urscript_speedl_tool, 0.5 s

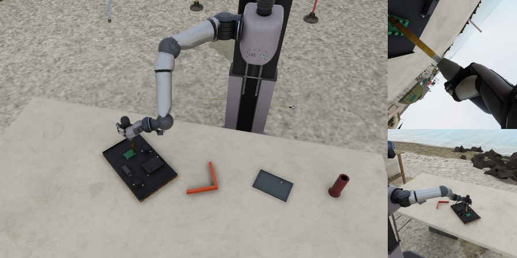R -322 947 828, -82 21 53, -54 2 -84, 0, tips 13 34 100, 17 39 104, 4 32 101, -10 38 102. Base. Camera 1125, -1 76 65, 100 1 0

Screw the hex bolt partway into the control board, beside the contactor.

speedl(in_tool([0.007, 0.000, 0.003, 0.00, 0.00, 0.00]), a=5)
rq_move(255)
set_thumb([0.000, 0.000, 0.000])
set_index([0.000, 0.000, 0.000])
set_middle([0.000, 0.000, 0.000])
set_ring([0.000, 0.000, 0.000])
set_base([0.000, 0.000, 0.000])
